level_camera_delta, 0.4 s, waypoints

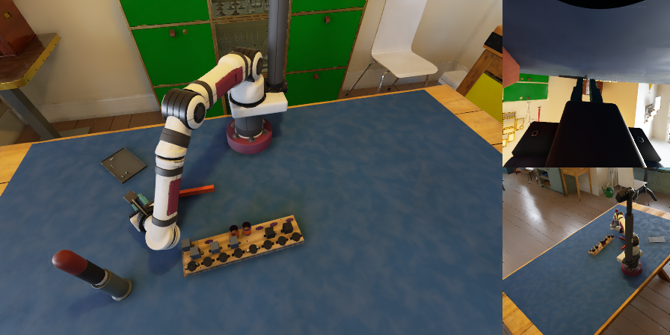R -364 594 378, -62 42 66, -73 -1 -68, 12. Camera 614, -2 77 64, 100 3 0

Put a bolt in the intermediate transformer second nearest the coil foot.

R490507511500500500500
